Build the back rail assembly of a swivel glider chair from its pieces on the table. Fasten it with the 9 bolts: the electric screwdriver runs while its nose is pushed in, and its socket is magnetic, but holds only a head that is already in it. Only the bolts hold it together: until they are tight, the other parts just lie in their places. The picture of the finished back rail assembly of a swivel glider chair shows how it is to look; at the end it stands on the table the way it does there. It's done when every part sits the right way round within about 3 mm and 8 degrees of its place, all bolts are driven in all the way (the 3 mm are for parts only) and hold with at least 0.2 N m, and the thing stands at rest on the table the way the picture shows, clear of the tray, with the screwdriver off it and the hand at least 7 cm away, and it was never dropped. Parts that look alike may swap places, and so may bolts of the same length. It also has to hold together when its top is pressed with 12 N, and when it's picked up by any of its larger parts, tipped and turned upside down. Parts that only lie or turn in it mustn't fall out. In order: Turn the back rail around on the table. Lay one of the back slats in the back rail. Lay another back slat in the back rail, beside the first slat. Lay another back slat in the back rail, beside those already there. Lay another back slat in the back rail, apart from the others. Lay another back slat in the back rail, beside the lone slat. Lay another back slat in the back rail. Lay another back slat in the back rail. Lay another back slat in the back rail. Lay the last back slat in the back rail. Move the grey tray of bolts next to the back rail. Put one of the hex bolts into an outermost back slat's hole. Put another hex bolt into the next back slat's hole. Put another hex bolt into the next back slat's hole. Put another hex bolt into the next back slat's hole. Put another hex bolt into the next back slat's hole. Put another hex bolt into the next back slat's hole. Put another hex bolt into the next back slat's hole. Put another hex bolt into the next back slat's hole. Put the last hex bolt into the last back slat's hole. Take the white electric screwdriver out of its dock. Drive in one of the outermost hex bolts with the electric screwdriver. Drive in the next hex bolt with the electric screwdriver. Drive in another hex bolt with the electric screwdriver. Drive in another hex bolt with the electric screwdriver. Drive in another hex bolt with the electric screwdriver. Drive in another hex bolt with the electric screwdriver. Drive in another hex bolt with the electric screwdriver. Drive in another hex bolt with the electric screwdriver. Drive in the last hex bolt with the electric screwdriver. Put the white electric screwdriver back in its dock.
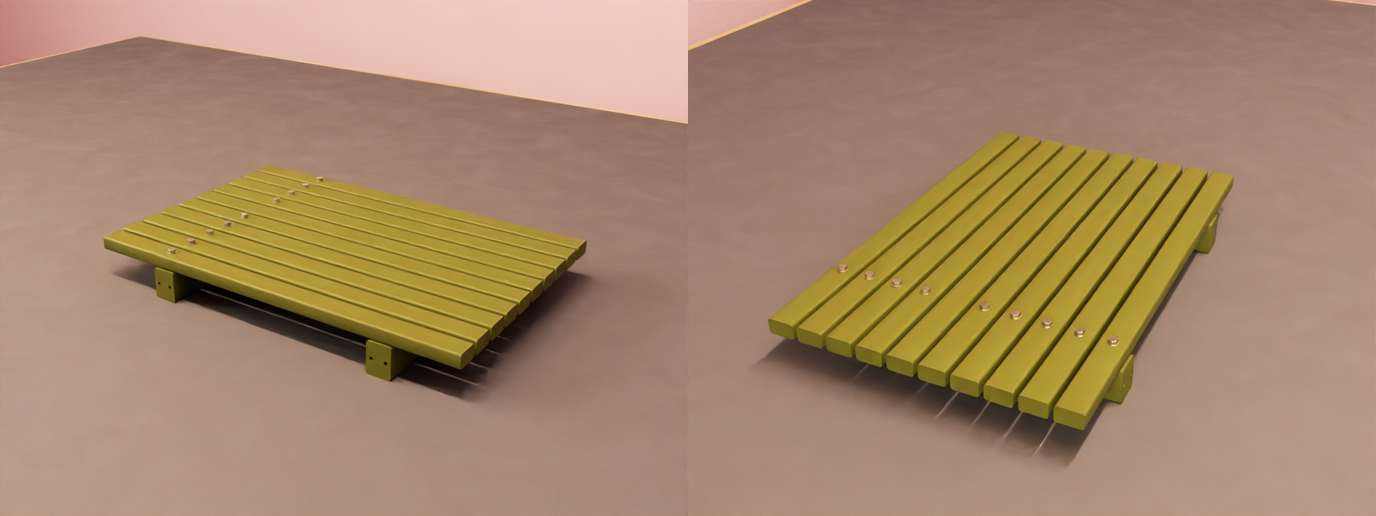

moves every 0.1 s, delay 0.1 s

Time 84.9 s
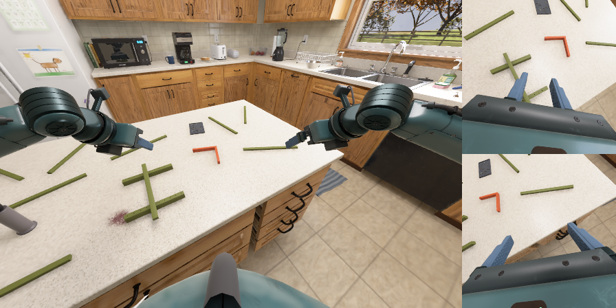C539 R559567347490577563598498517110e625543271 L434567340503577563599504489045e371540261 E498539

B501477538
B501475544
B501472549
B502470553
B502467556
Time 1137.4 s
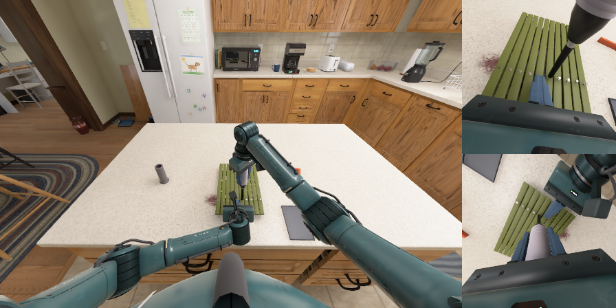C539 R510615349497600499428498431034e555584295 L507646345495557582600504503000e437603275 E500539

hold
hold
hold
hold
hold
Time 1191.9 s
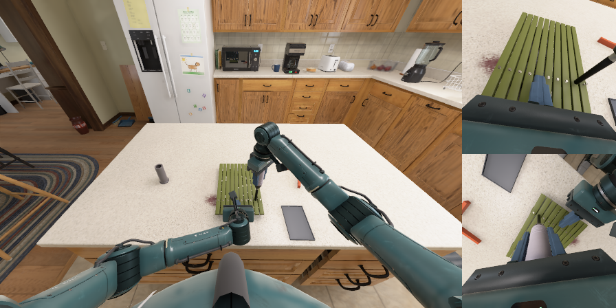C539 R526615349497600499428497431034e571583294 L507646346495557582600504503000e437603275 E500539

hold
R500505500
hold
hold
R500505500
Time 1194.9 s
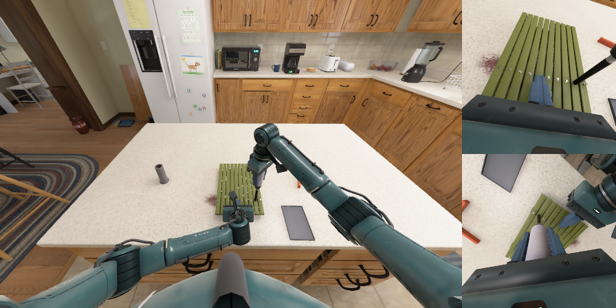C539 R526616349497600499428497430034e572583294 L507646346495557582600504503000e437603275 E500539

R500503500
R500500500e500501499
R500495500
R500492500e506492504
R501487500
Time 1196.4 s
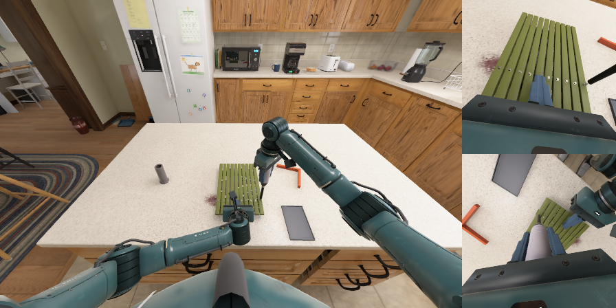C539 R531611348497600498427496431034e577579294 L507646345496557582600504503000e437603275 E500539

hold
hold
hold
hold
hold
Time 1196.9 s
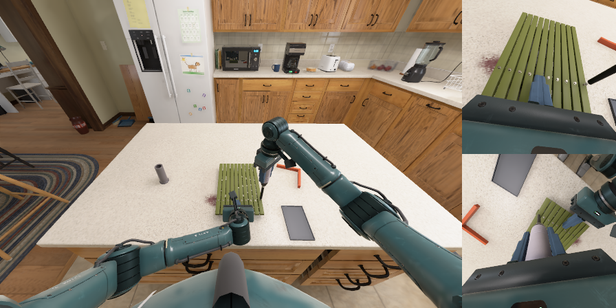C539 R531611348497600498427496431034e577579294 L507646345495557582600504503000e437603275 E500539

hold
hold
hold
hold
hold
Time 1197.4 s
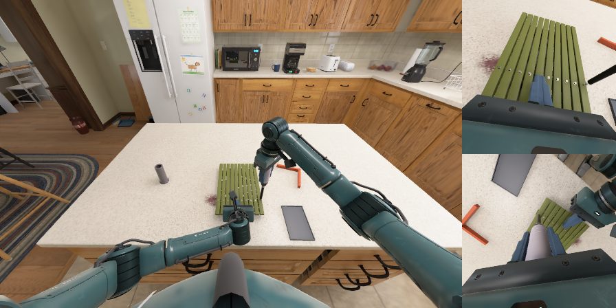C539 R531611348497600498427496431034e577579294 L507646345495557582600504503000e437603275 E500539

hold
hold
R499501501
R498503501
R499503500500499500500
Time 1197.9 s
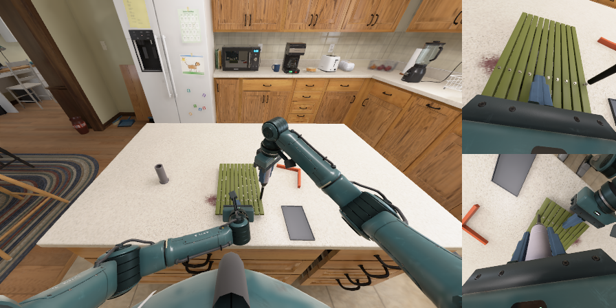C539 R531612349497600498427496431034e577579294 L507646345495557582600504503000e437603275 E500539

R500503500
hold
R500502501500502500500
R500502500500508500500
R500501500500515500500
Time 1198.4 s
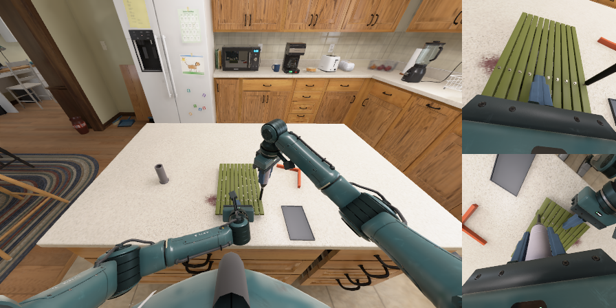C539 R531613349497600498427497431034e577580294 L507646345496557582600504503000e437603275 E500539

R500501500500519501500
R500501501500520501500
R499501501500519500500
R499501501500519500500
R499500500500519500500
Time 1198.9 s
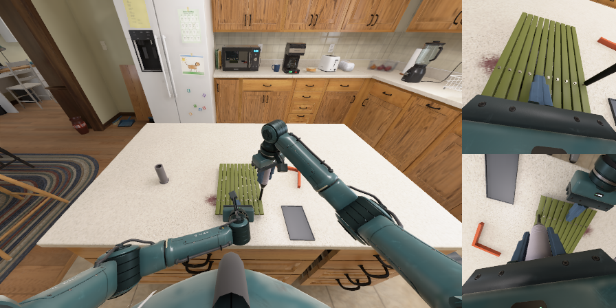C539 R530614349496600500409496458034e575582293 L507646345495557582600504503000e437603275 E500539

R500500500500519500500
R500501500500519500500
R500501501500518500500
R499501501500511500500
R500501501500504500500
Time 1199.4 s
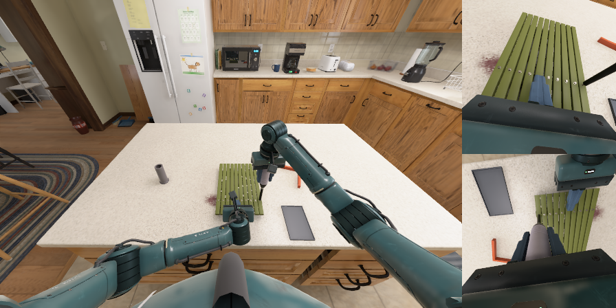C539 R530614350496600501400496492034e573584292 L507646345496557582600504503000e437603275 E500539

hold
hold
Re495504498
R500502500500496500500
R500503500500489500500
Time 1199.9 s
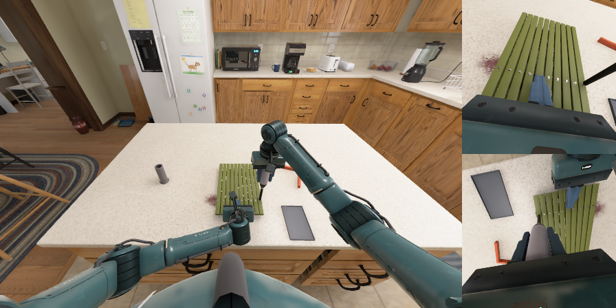C539 R530614350496600502400496496034e571585292 L507646345495557582600504503000e437603275 E500539

R501504500499483500500
R501504501499481500500
R501505500499480500500
R501504500500480500500
R501504500500480500500
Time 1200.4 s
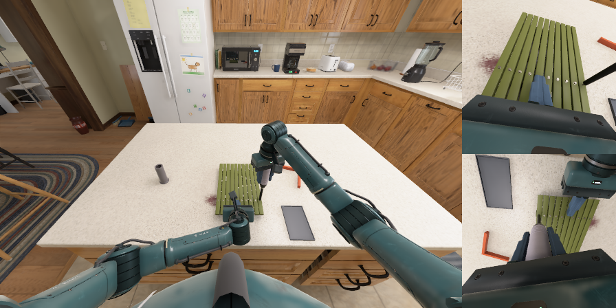C539 R530615350496600500405496468034e573584292 L507646346496557582600504503000e437603275 E500539

R500505501500480500500
R500505501499480500500
R500504501500480500500
R500504500500484500500
R500504500500491500500
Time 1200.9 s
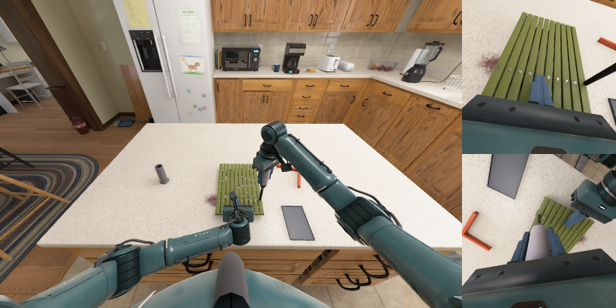C539 R531615349496600499423496436034e576582293 L507646346496557582600504503000e437603275 E500539

R500505500
hold
hold
R501505501
hold
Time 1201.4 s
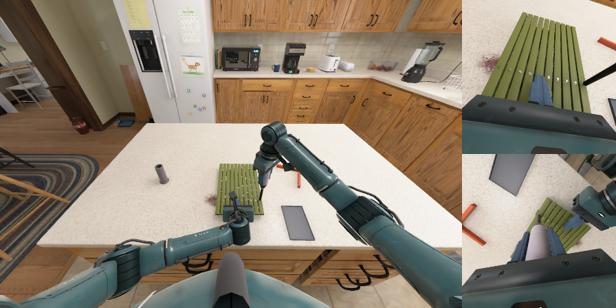C539 R531615349497600499428497431034e576582293 L507646346496557582600504503000e437603275 E500539

hold
R500505500
hold
hold
hold
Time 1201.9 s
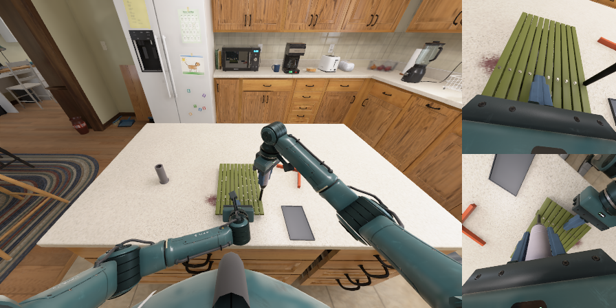C539 R531615349497600499428497431034e576582293 L507646346496557582600504503000e437603275 E500539

R500505501
hold
R500505500
hold
hold
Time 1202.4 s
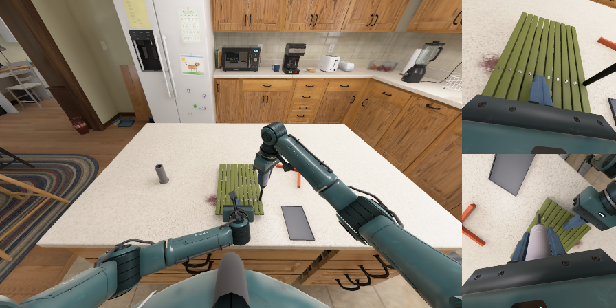C539 R531615349497600499428497431034e576582293 L507646346495557582600504503000e437603275 E500539

R501505501
hold
hold
R500505500
hold
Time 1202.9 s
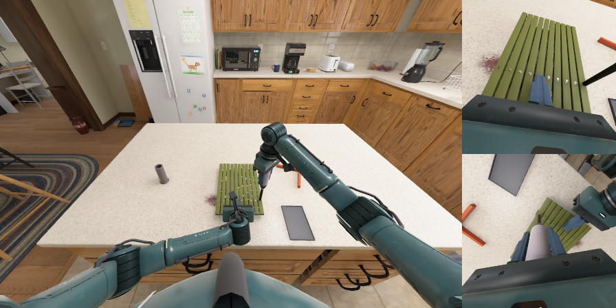C539 R531616349496600499428496431034e576582293 L507646346496557582600504503000e437603275 E500539

hold
hold
R500505501
hold
R500505501
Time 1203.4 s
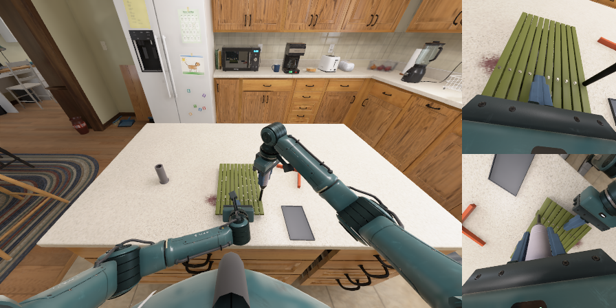C539 R531616349497600499428497431034e576582293 L507646346495557582600504503000e437603275 E500539

hold
R501505500
hold
hold
R500505501
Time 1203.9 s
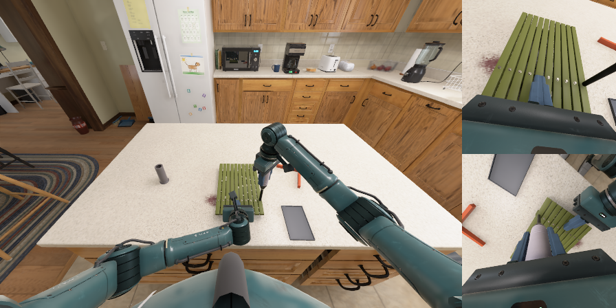C539 R531616349496600499428496431034e576582293 L507646346496557582600504503000e437603275 E500539

hold
R500505500
hold
hold
hold
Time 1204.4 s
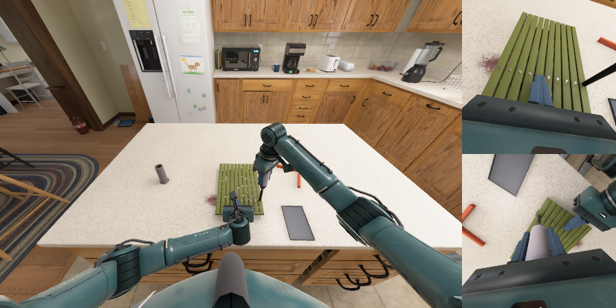C539 R531616349497600499428497431034e576582293 L507646346495557582600504503000e437603275 E500539

R501505501
hold
hold
R500505500
hold
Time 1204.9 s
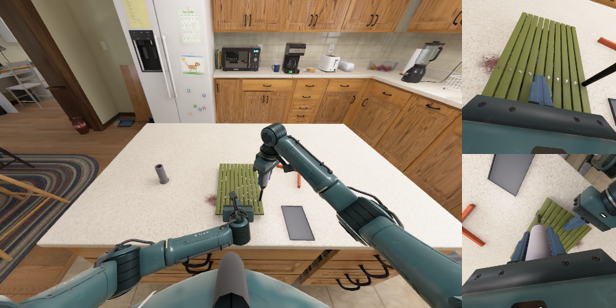C539 R531616349496600499428496431034e576582293 L507646346496557582600504503000e437603275 E500539

hold
hold
hold
hold
hold
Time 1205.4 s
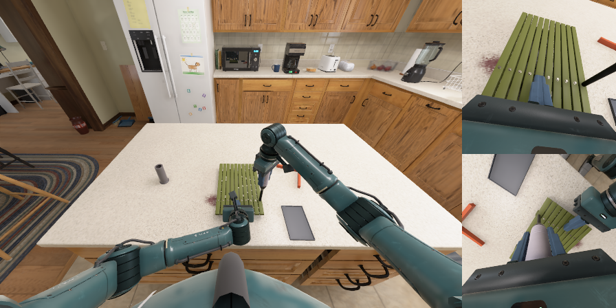C539 R531617349497600499429497430034e576582293 L507646346495557582600504503000e437603275 E500539

hold
R500506501
hold
hold
L498507499
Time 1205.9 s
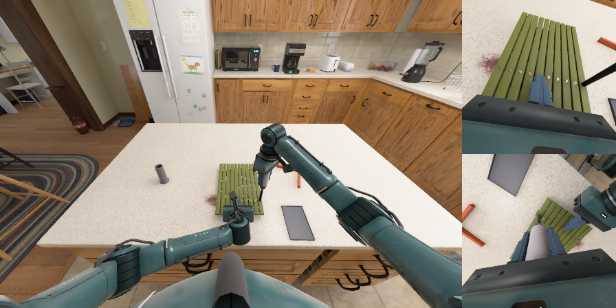C539 R531617349497600499428496431034e576582293 L507646346495557582600504503000e437603275 E500539

hold
hold
L499507499
hold
Re490512494
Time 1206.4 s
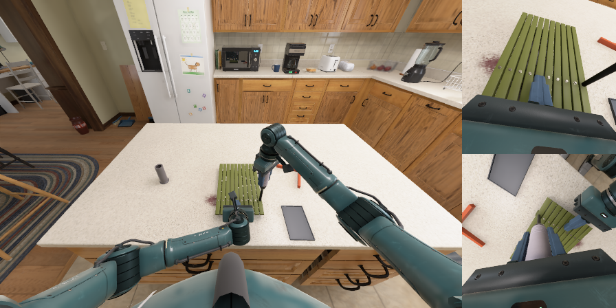C539 R531617349497600499428497431034e576582293 L507646346496557582600504503000e437603275 E500539

R501504500
R500502500
R501498500e505496502
R501494500
R501488500e507490506 L498506499
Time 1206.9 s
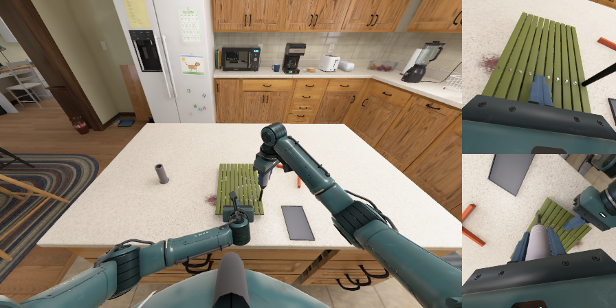C539 R531616349496600499428497431034e574584292 L507646345496557582600504503000e437603275 E500539

R501478500e508483509 L498506499
R500475501e507481510
R499480501
R500487500e503490505
R499493500
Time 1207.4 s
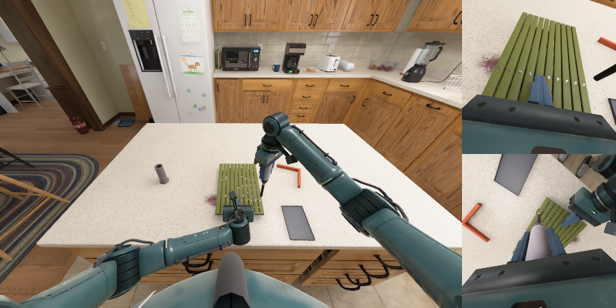C539 R531607349497600499428497431034e577577296 L507646345495557582600504503000e437603275 E500539

hold
hold
R500500501
hold
hold
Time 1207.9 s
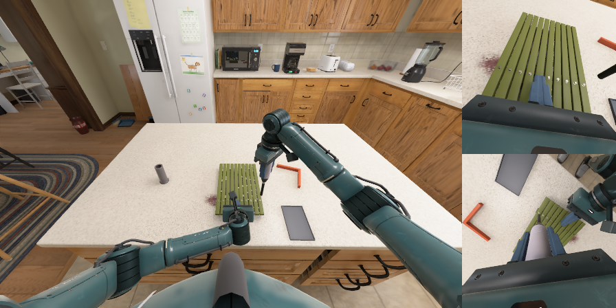C539 R531605348496600498428496431034e578576296 L507646345495557582600504503000e437603275 E500539

hold
hold
hold
hold
hold
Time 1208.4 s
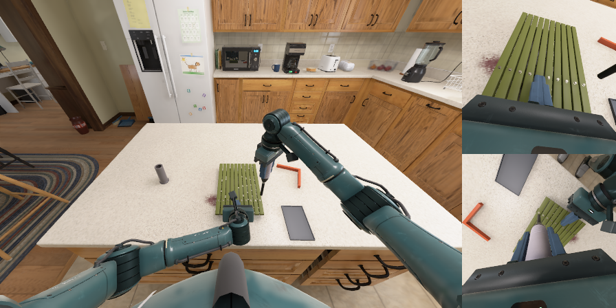C539 R531605349496600499428496431034e578576296 L507646345495557582600504503000e437603275 E500539

hold
hold
hold
hold
hold
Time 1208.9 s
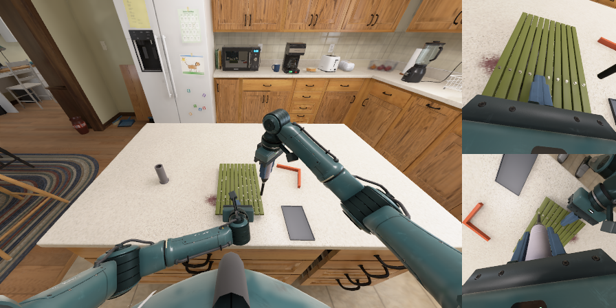C539 R531605349496600499428496431034e578576296 L507646345495557582600504503000e437603275 E500539

hold
hold
hold
hold
hold
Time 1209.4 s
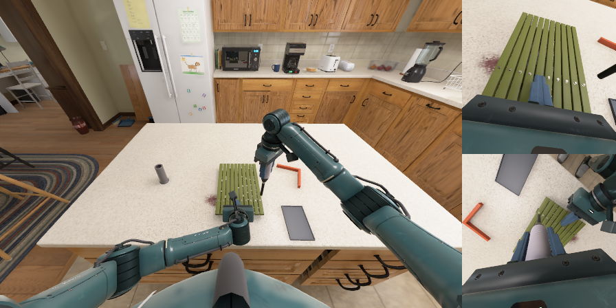C539 R531605349496600499428496431034e578576296 L507646345495557582600504503000e437603275 E500539

hold
hold
hold
hold
hold
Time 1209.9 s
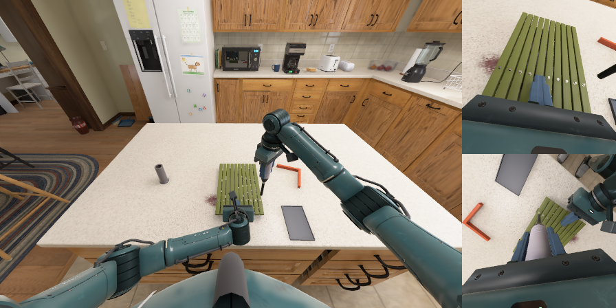C539 R531605349496600499428496431034e578576296 L507646345495557582600504503000e437603275 E500539

hold
hold
hold
hold
hold
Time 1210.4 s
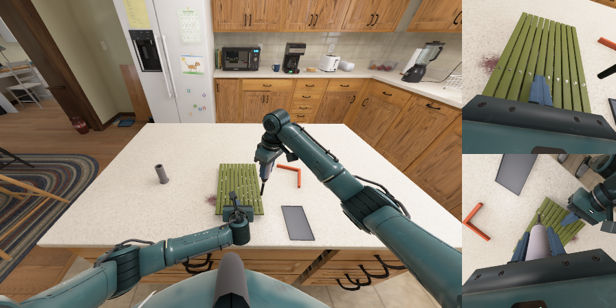C539 R531605349496600499428496431034e578576296 L507646345495557582600504503000e437603275 E500539

hold
hold
hold
hold
hold
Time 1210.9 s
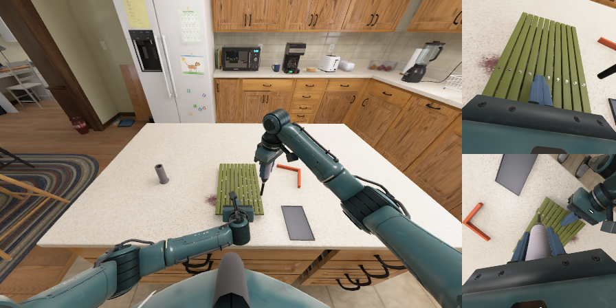C539 R531605349496600499428496431034e578576296 L507646345495557582600504503000e437603275 E500539

hold
hold
hold
hold
hold
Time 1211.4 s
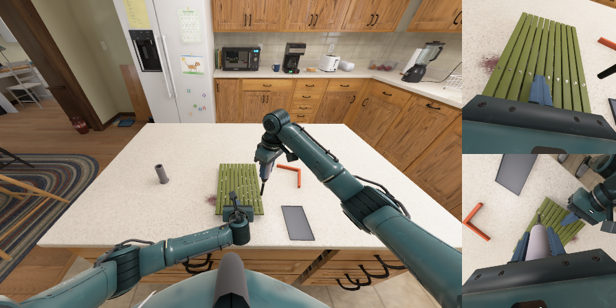C539 R531605349496600499428496431034e578576296 L507646345495557582600504503000e437603275 E500539

hold
hold
hold
hold
hold
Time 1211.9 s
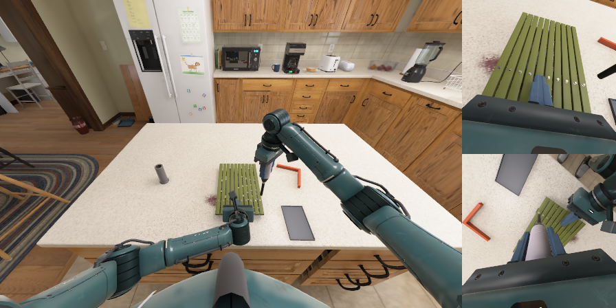C539 R531605349496600499428496431034e578576296 L507646345495557582600504503000e437603275 E500539

hold
hold
hold
hold
hold
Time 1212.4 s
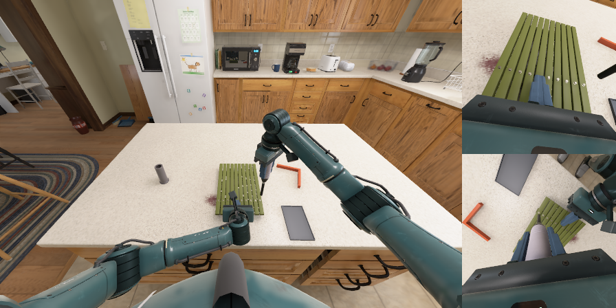C539 R531605349496600499428496431034e578576296 L507646345495557582600504503000e437603275 E500539

hold
hold
hold
hold
hold
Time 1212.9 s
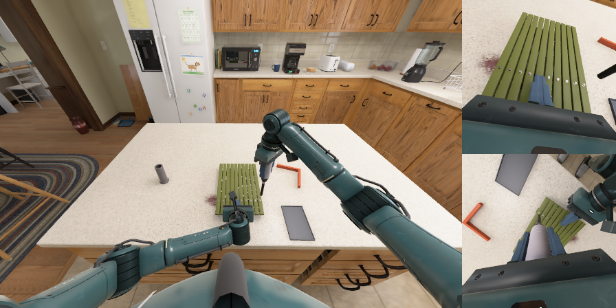C539 R531605349496600499428496431034e578576296 L507646345495557582600504503000e437603275 E500539

hold
hold
hold
hold
hold
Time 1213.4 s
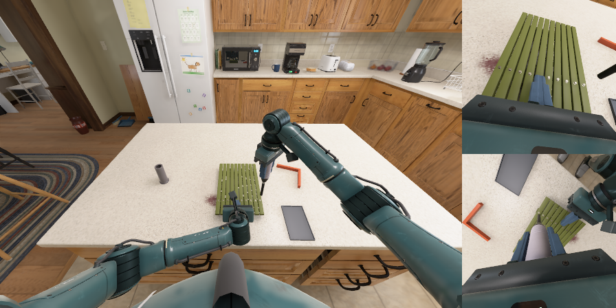C539 R531605349496600499428496431034e578576296 L507646345495557582600504503000e437603275 E500539

hold
hold
hold
hold
hold
